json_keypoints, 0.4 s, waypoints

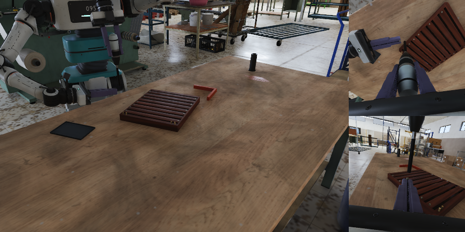R 440 -18 100, 0 99 -10, 100 0 -1, 2. L 446 7 273, 36 2 -93, 0 100 2, 37. Base. Camera 1524 -322 559, -77 44 -47, 49 87 0
{"right": {"points": [441.0, -137.0, 112.1, 429.7, -17.8, 99.6, 451.2, -17.7, 99.5]}, "left": {"points": [402.7, 4.5, 385.1, 445.8, 35.5, 273.8, 446.0, -21.4, 272.6]}, "base": [0.0, 0.0, 0.000]}

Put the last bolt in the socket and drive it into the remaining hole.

{"right": {"points": [439.5, -128.8, 112.4, 429.1, -9.5, 99.9, 449.2, -9.5, 99.8]}, "left": {"points": [403.4, 8.6, 387.7, 445.0, 19.0, 275.1, 445.1, -1.5, 275.1]}}
